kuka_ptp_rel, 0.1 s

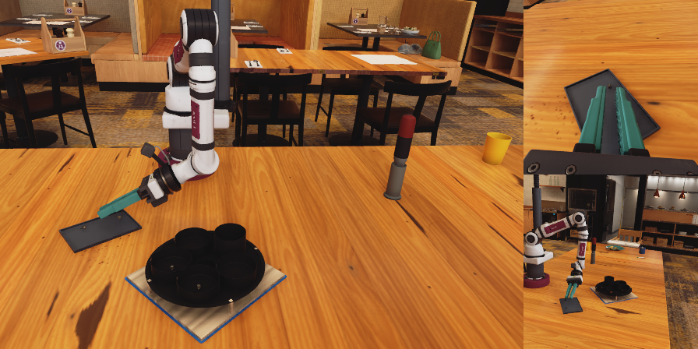R joints -10 57 127 -111 77 -6, 304 -169 42, 12 -89 -43, -98 -5 -17, 13. Camera 1101 59 519, -89 13 -44, 13 99 4

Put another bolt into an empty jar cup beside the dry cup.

PTP_REL {A1 -0.57, A2 1.43, A3 -0.47, A4 -0.55, A5 1.45, A6 -2.06}
GRIP(12.5)
